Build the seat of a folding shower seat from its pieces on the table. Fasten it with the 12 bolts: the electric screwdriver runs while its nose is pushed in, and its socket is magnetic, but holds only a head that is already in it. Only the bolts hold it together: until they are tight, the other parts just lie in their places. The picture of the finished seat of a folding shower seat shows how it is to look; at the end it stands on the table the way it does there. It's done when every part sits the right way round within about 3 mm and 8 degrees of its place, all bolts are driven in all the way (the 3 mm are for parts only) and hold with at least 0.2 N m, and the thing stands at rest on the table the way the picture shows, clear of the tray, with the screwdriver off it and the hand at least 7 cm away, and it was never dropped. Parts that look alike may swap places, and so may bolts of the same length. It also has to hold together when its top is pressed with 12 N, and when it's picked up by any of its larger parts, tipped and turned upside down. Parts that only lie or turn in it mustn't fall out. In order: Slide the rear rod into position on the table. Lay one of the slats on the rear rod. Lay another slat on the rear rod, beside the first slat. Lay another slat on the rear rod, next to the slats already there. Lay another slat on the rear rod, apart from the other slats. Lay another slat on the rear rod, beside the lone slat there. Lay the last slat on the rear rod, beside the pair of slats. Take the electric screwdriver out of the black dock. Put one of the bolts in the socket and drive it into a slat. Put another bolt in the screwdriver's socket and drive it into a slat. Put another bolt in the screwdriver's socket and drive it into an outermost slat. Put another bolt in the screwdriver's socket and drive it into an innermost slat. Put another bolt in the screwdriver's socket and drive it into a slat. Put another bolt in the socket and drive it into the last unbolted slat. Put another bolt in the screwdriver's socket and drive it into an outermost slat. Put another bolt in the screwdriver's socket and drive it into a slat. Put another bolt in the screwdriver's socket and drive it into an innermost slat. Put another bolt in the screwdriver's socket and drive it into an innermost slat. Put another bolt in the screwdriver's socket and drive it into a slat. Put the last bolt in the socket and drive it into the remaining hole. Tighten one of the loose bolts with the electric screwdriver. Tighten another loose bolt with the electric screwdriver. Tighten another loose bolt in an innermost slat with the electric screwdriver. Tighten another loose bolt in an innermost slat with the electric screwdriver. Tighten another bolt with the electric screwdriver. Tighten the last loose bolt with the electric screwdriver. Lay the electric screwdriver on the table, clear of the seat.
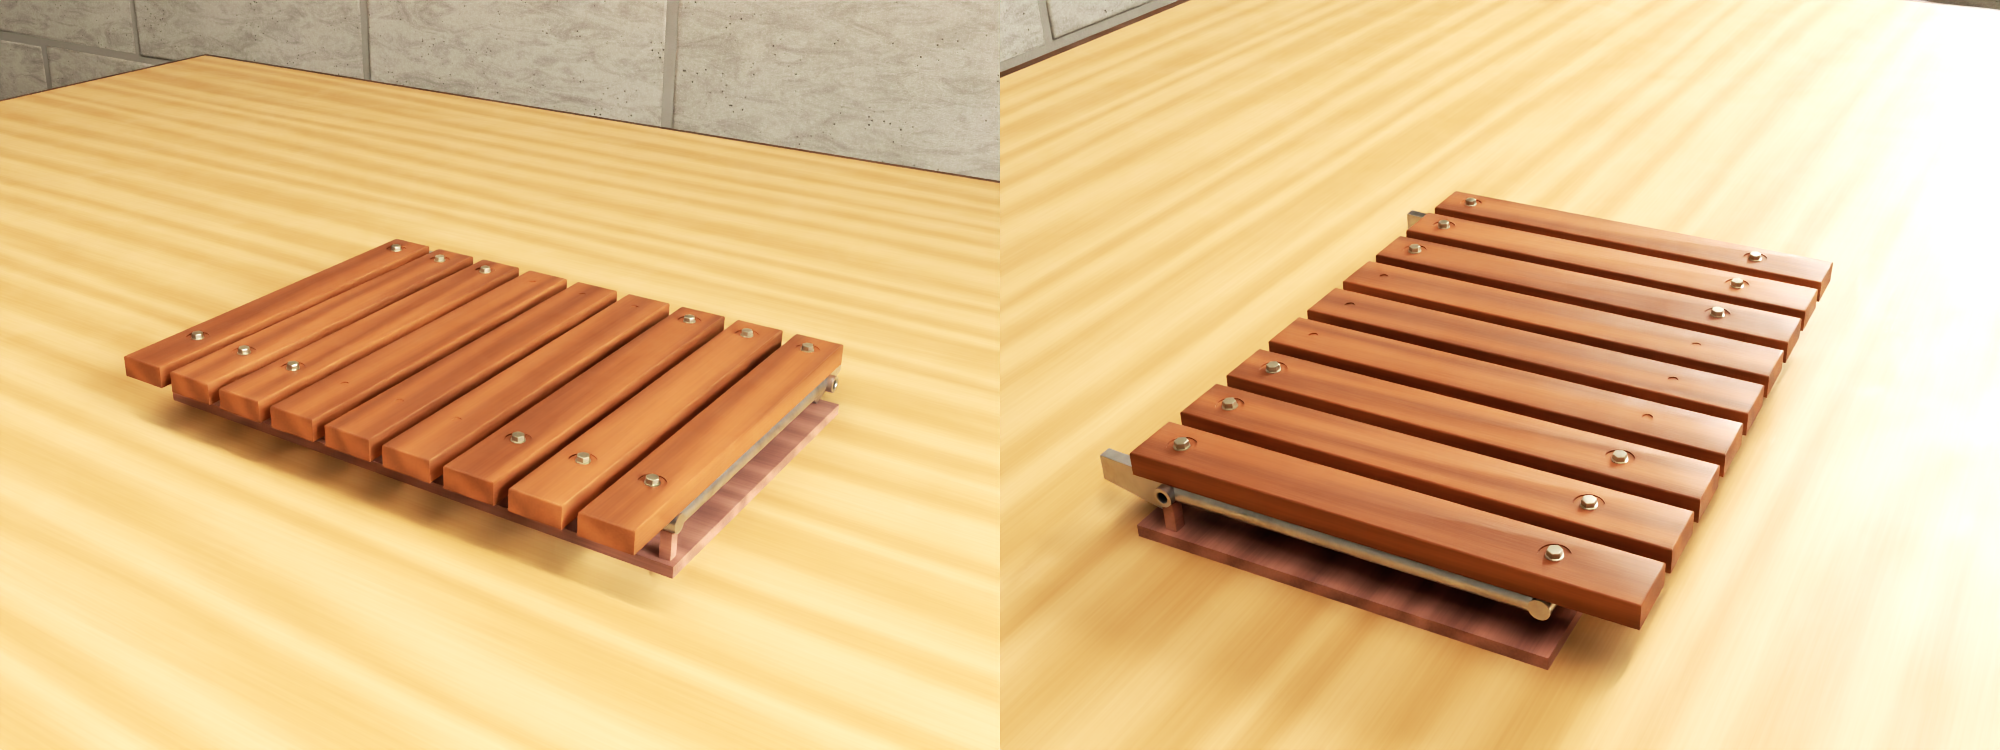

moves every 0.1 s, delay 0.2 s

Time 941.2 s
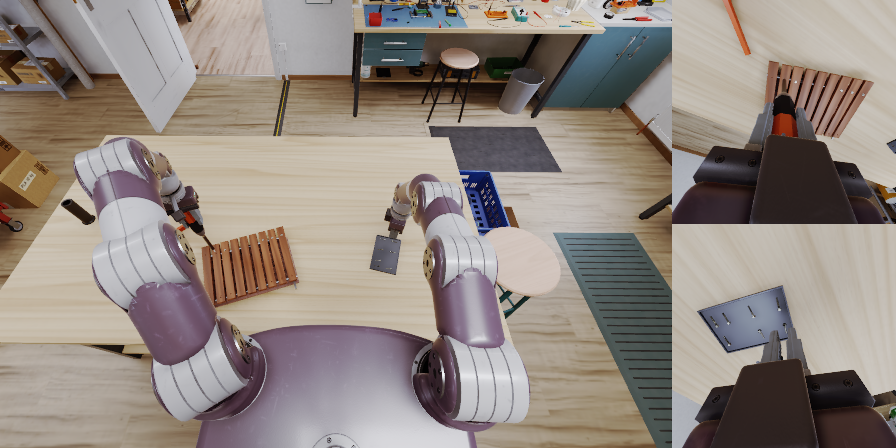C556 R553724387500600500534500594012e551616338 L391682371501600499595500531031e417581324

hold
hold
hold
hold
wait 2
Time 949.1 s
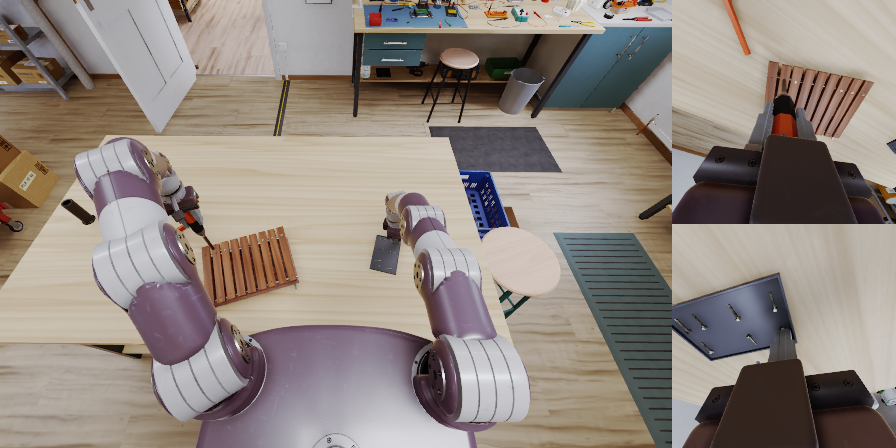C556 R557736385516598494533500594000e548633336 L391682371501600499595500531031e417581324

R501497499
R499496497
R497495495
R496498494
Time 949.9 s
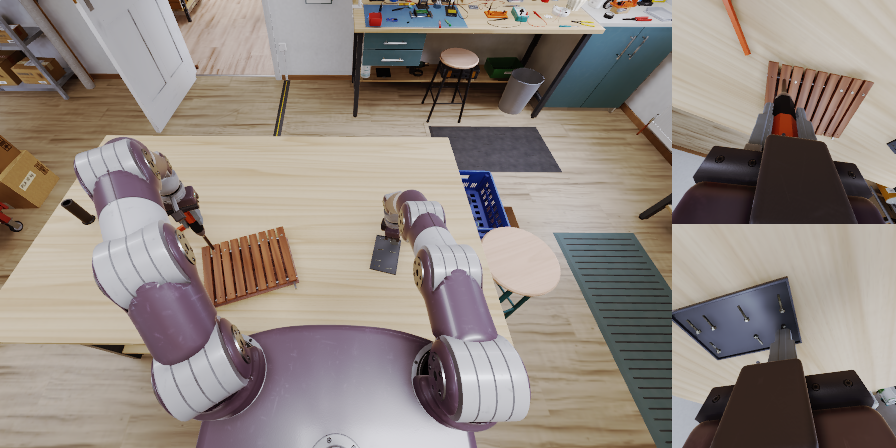C556 R555735384516598494533500594000e547630337 L391682371501600499595500531031e417581324

R501503497500500500514
R501503497500500500509
hold
hold
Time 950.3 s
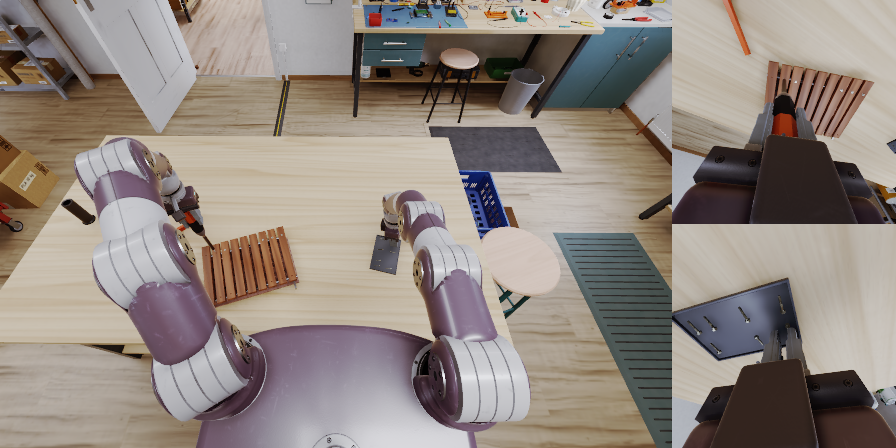C556 R555735384517598495533499594013e546630337 L391682372501600499595500531031e418581325

hold
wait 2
R501502497
R501500497499500500504
R500494498500500502500
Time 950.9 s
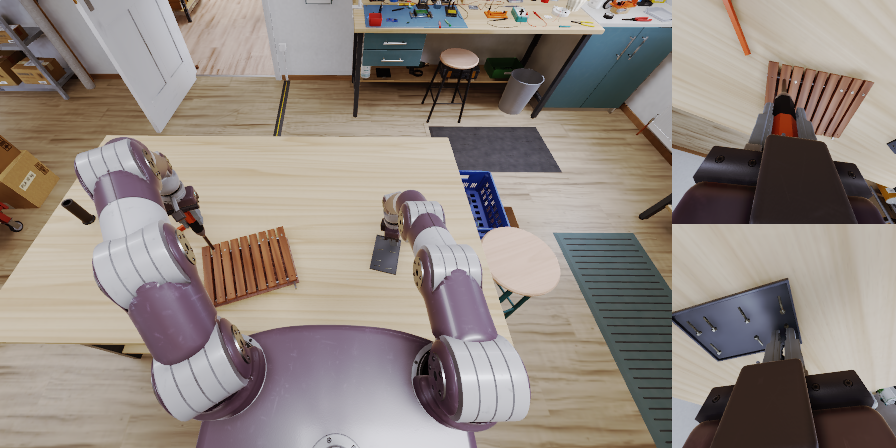C556 R555735384516599495533499594008e546630337 L391682372501600499595500531031e417581325

R498487499501500504500
R495481502502500506500
R492479502503500509500
R492481503503500510500
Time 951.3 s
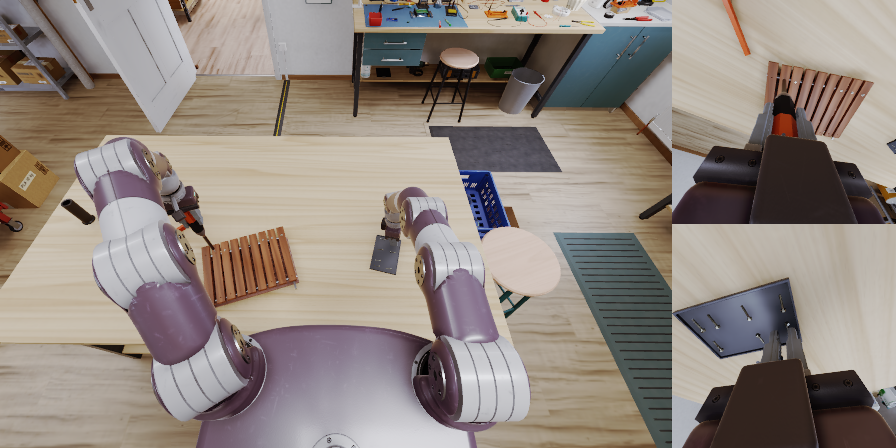C556 R554732384513599496533500594012e547623338 L391682371501600499595500531031e417581324

R494486502502500508500
R497492501
hold
R500498499500500501500
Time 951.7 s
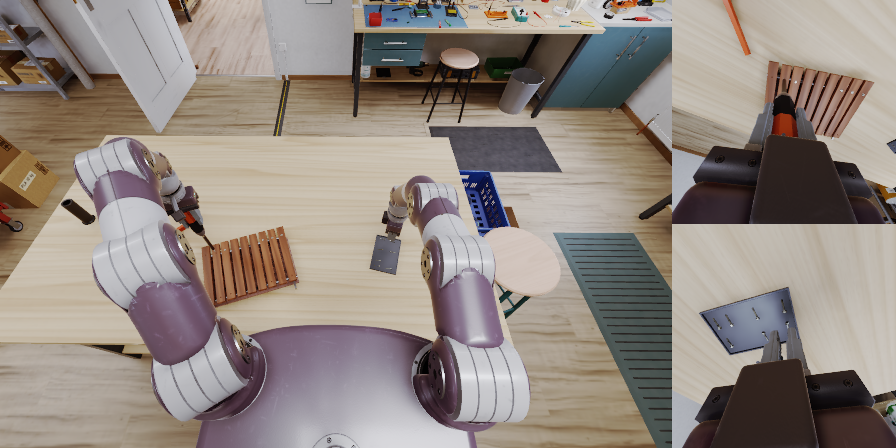C556 R551725386501600500533500594012e549616338 L391682371501600499595500531031e417581324

hold
R501499499
hold
hold
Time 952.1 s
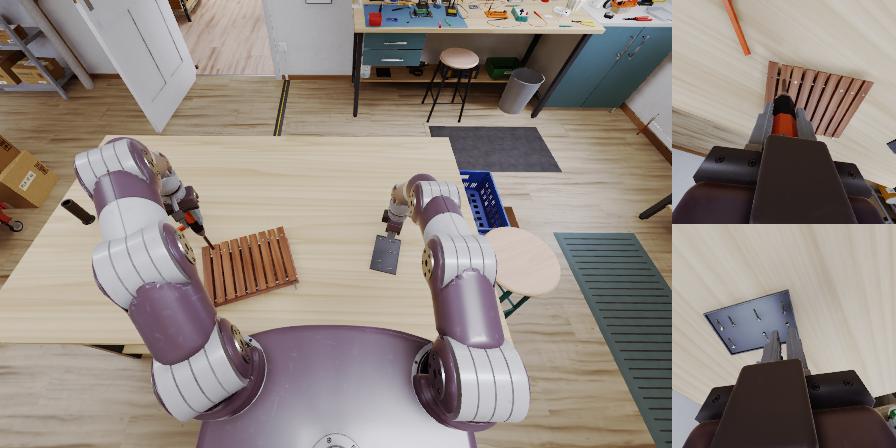C556 R550725386500600500533500594012e549616338 L391682371501600499595500531031e417581324

hold
hold
hold
hold
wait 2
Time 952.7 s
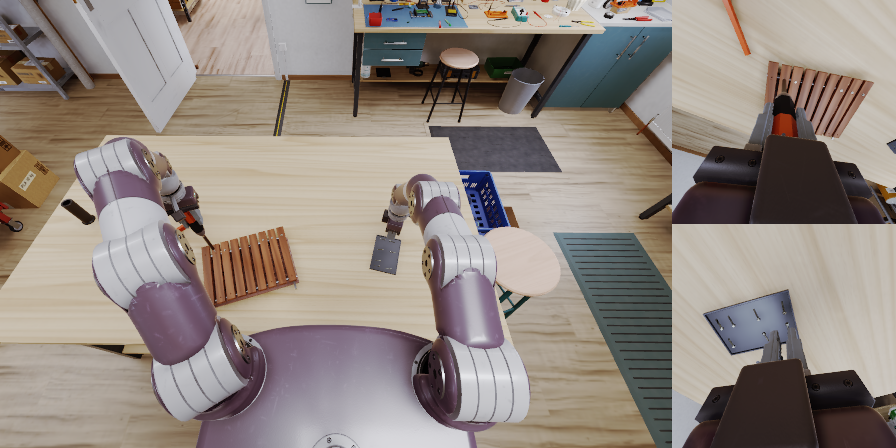C556 R550725386500600500533500594012e549616338 L391682371501600499595500531031e417581324

hold
hold
hold
hold
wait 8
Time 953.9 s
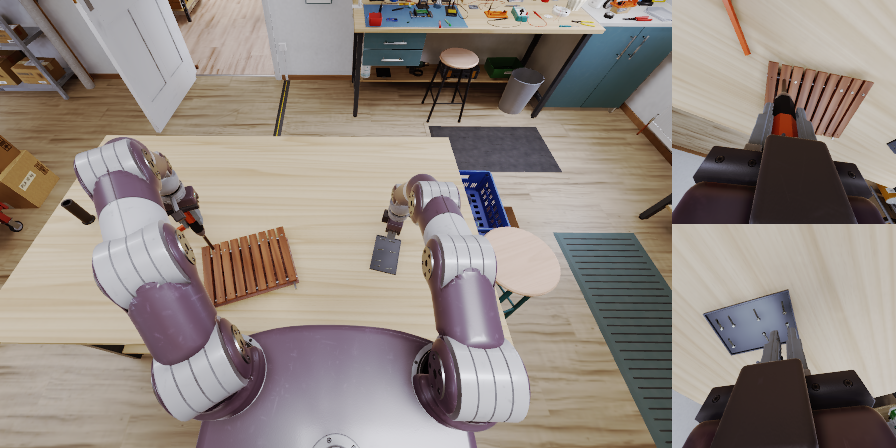C556 R550725386500600500533500594012e549616338 L391682371501600499595500531031e417581324

hold
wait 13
L501498498
L502499497
L502500496
